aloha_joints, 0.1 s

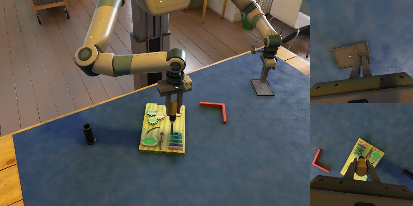R joints 53 42 -60 106 -116 100 67, 573 -249 955, 1 0 -100, -20 -98 0, 34. L joints 8 49 -24 104 42 -89 85, 468 446 790, 5 7 -100, -86 51 0, 8. Torso joints 845. Base. Camera 1206 -673 1736, -64 34 -69, 47 88 0
[0.138, 0.851, -0.415, 1.817, 0.739, -1.549, 1.488, 0.06, 0.920, 0.729, -1.041, 1.855, -2.025, 1.747, 1.164, 0.27, 0.845, 0.000, 0.000, 0.000]

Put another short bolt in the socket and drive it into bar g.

[0.138, 0.841, -0.419, 1.797, 0.731, -1.537, 1.485, 0.07, 0.920, 0.730, -1.041, 1.853, -2.025, 1.747, 1.162, 0.00, 0.846, 0.000, 0.000, 0.000]
